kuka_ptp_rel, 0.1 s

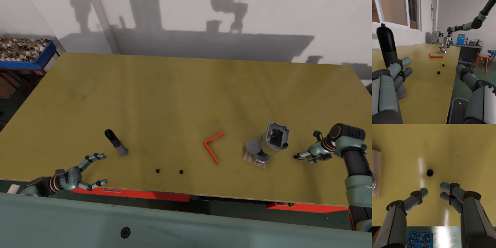R joints 14 36 64 35 -82 70, 456 -526 56, 0 0 -100, 8 -100 0, 24, tips 0 -21 146, 12 20 147, -12 20 147. L joints -20 41 57 144 -94 -43, 296 363 141, 42 -91 3, -91 -42 0, 89, tips 0 54 146, 12 -53 147, -12 -52 147. Torso joints 811. Base. Camera 122 7 799, 54 5 -84, 10 -100 0

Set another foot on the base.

R: PTP_REL {A1 0.47, A2 -0.41, A3 -0.60, A4 -0.47, A5 0.13, A6 -0.18}
R: GRIP(23.9)
L: GRIP(89.6)
